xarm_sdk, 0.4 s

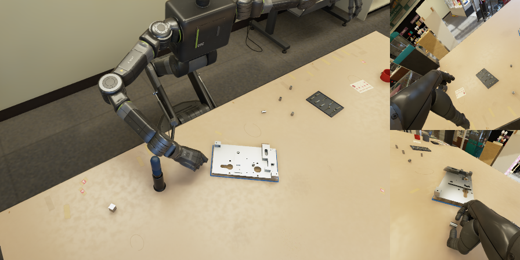R 518 -342 5, -24 26 -93, 76 66 -1, 12, tips 17 28 106, 17 66 107, 6 44 74, -10 40 66, -21 39 59. L 415 468 368, 0 0 -100, -100 0 0, 96, tips 15 12 123, 21 -106 124, 4 -106 125, -13 -107 122, -28 -104 102. Base. Camera 1122 -729 1057, -54 35 -77, 54 84 0
right.set_servo_cartesian([518.0, -341.9, 5.1, -179.7, -20.8, 130.8])
right.set_gripper_position(110)
right.move_thumb(17.4, 27.5, 106.5)
right.move_index(17.4, 66.2, 107.4)
right.move_middle(6.5, 43.5, 74.4)
right.move_ring(-9.6, 40.0, 66.2)
right.move_little(-21.0, 39.1, 59.3)
left.set_servo_cartesian([415.1, 468.1, 367.9, 179.8, -0.1, -90.0])
left.set_gripper_position(850)
left.move_thumb(15.1, 12.0, 123.1)
left.move_index(21.1, -105.7, 124.2)
left.move_middle(4.0, -106.2, 125.3)
left.move_ring(-12.6, -106.9, 121.5)
left.move_little(-28.1, -104.4, 102.2)
base.move(0.0, 0.0, 0.0)

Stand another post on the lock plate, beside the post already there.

right.set_servo_cartesian([518.1, -341.5, -2.8, -180.1, -21.0, 130.0])
right.move_thumb(17.3, 27.9, 106.5)
right.move_index(17.4, 66.3, 107.3)
right.move_middle(6.5, 43.6, 74.5)
right.move_ring(-9.6, 40.0, 66.3)
right.move_little(-20.8, 39.1, 59.3)
left.set_servo_cartesian([415.1, 468.1, 367.9, 179.9, 0.0, -90.0])
base.move(0.0, 0.1, 0.0)
